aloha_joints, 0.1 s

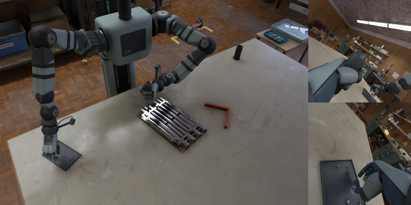R joints 147 40 -38 110 -7 15 -20, 401 -545 27, 0 0 -100, 83 -55 0, 5, tips 15 27 91, 15 52 92, 5 36 62, -9 34 55. L joints 89 19 43 118 -61 18 -26, 383 -129 182, -25 -96 11, -97 24 -9, 0, tips 31 -54 86, 16 -28 62, 5 -27 61, -7 -24 57. Torso joints 629. Base. Camera 1101 -506 939, -59 38 -71, 54 84 1
[1.557, 0.332, 0.742, 2.059, -1.063, 0.317, -0.455, 0.00, 0.031, -0.054, 0.086, 0.016, -0.028, 0.062, 0.005, -0.027, 0.061, -0.007, -0.024, 0.057, 2.564, 0.702, -0.663, 1.916, -0.130, 0.260, -0.356, 0.06, 0.015, 0.027, 0.091, 0.015, 0.052, 0.092, 0.005, 0.036, 0.062, -0.009, 0.034, 0.055, 0.629, 0.000, 0.000, 0.000]

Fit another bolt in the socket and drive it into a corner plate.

[1.559, 0.330, 0.742, 2.052, -1.059, 0.317, -0.450, 0.00, 0.028, -0.064, 0.080, 0.018, -0.037, 0.045, 0.005, -0.037, 0.047, -0.008, -0.035, 0.043, 2.564, 0.702, -0.663, 1.916, -0.130, 0.260, -0.356, 0.05, 0.015, 0.027, 0.091, 0.015, 0.051, 0.091, 0.005, 0.036, 0.062, -0.009, 0.034, 0.055, 0.629, 0.000, 0.000, 0.000]
